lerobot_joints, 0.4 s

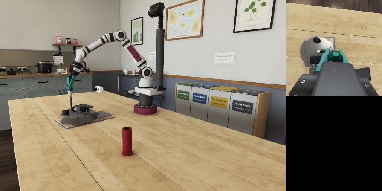R joints 26 30 91 5 45 -49, 488 -188 196, 40 0 -91, 0 -100 0, 31. Camera 809 1027 377, -60 -78 -19, -80 61 1
{"j1.pos": 25.8, "j2.pos": 29.8, "j3.pos": 90.8, "j4.pos": 4.9, "j5.pos": 44.7, "j6.pos": -48.8, "grip.pos": 39}

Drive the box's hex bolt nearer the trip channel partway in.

{"j1.pos": 23.9, "j2.pos": 23.5, "j3.pos": 95.2, "j4.pos": 2.8, "j5.pos": 46.2, "j6.pos": -45.9, "grip.pos": 0}
